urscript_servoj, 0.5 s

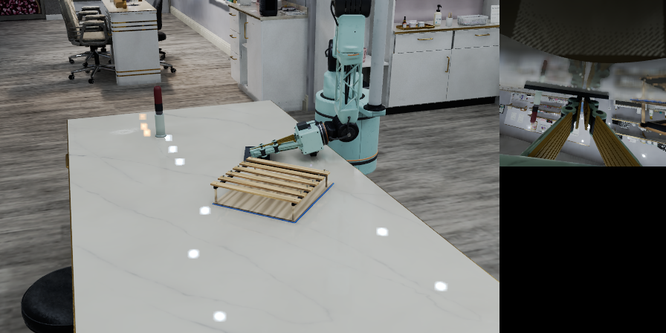R joints -67 58 137 -104 78 16, 542 379 24, 94 -22 -26, 23 97 1, 5. Torso joints 7. Base. Camera 1115 2313 786, -25 -89 -38, -96 28 -1
servoj([-1.1633, 1.0210, 2.3982, -1.8147, 1.3686, 0.2840])
rq_move(247)
set_torso([0.007])
set_base([0.000, 0.000, 0.0000])

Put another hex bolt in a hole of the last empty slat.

servoj([-1.1028, 0.9130, 2.4099, -1.8639, 1.2802, 0.1900])
rq_move(255)
